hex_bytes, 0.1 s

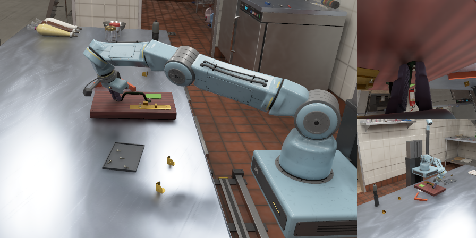R -202 537 1295, 25 92 31, -78 0 62, 11. Base. Camera 586, 3 43 90, 100 -7 0

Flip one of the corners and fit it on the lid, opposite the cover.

7FF7FA7EE800800800D82800800800
